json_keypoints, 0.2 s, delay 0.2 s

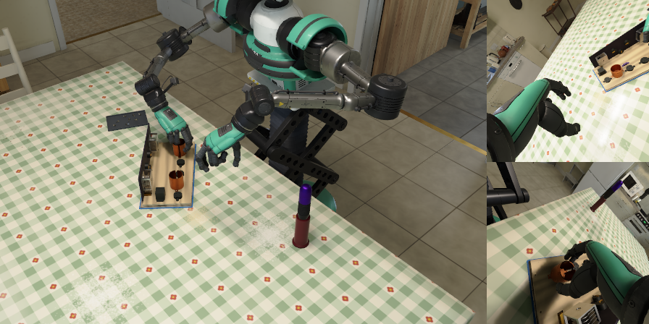R 430 -14 56, 0 0 -100, -30 95 0, 53, tips 15 13 125, 24 81 126, 7 81 126, -10 40 64, -21 39 59. L 482 346 237, 0 0 -100, -90 43 0, 62, tips 15 -8 125, 24 -85 126, 6 -85 125, -10 -40 66, -21 -39 60. Base. Camera 989 1219 1069, -43 -64 -63, -83 56 -1
{"right": {"points": [429.7, -14.0, 175.9, 440.7, -49.2, 55.9, 418.8, 20.9, 55.8], "thumb": [15.3, 12.7, 124.6], "index": [23.6, 81.3, 125.7], "middle": [6.5, 81.0, 125.7], "ring": [-9.7, 40.1, 63.9], "little": [-21.5, 39.3, 58.5]}, "left": {"points": [482.2, 346.0, 356.6, 444.6, 363.8, 236.8, 518.8, 328.9, 236.4], "thumb": [14.6, -8.2, 124.6], "index": [24.0, -85.1, 125.6], "middle": [6.2, -85.3, 125.2], "ring": [-9.8, -40.3, 65.9], "little": [-21.4, -39.0, 59.6]}, "base": [0.0, 0.0, 0.000]}

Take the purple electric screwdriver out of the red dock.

{"right": {"points": [430.0, -13.9, 182.7, 441.0, -48.9, 62.7, 419.2, 21.0, 62.6], "thumb": [15.3, 12.9, 124.6], "index": [23.3, 81.1, 125.7], "middle": [6.5, 81.4, 125.9], "ring": [-9.7, 40.7, 65.8], "little": [-21.5, 39.2, 59.1]}, "left": {"points": [481.6, 346.0, 362.7, 444.2, 363.8, 242.9, 518.3, 328.9, 242.5], "thumb": [14.7, -8.3, 124.6], "index": [24.0, -85.2, 125.6], "middle": [6.2, -85.5, 125.2], "ring": [-9.8, -40.1, 65.3], "little": [-21.3, -39.1, 59.5]}}
